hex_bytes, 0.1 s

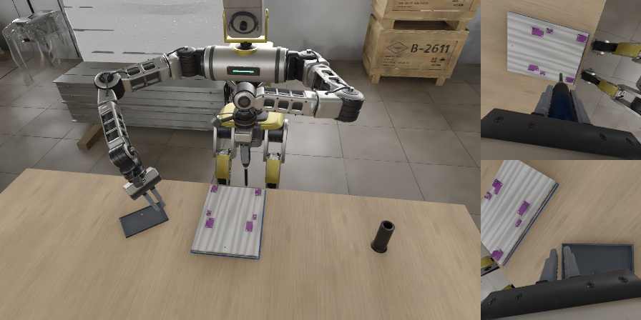R -296 765 704, 43 88 -21, -72 19 -67, 13. L -1 607 762, 0 100 0, 13 0 99, 31. Base. Camera 1590, -2 63 77, 100 3 0

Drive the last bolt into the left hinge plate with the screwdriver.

7268B87D170F6748CCE1A7648CA830800800800FF3800800800
